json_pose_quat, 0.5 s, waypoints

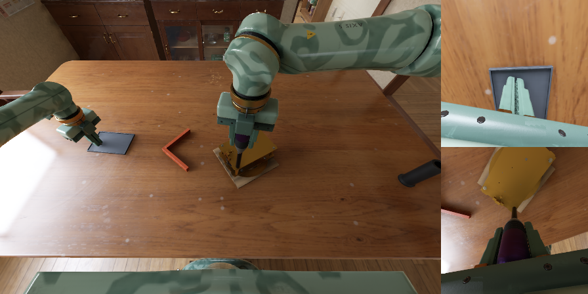R 415 -52 203, 0 0 -100, -20 -98 0, 34. L 553 468 15, 0 0 -100, 93 -37 0, 3. Base. Head 0 55. Camera 165 0 535, 57 0 -82, 0 -100 0
{"right": {"position": [0.415, -0.052, 0.203], "rotation": [0.001, 0.995, -0.099, -0.002], "gripper": 0.034}, "left": {"position": [0.553, 0.468, 0.015], "rotation": [0.000, 0.827, 0.562, 0.000], "gripper": 0.003}, "base": [0.000, 0.000, 0.000], "head": [-0.001, 0.961]}

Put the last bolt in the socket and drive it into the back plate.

{"right": {"position": [0.415, -0.052, 0.200], "rotation": [-0.001, 0.995, -0.099, -0.002], "gripper": 0.000}, "left": {"position": [0.554, 0.469, 0.023], "gripper": 0.000}}
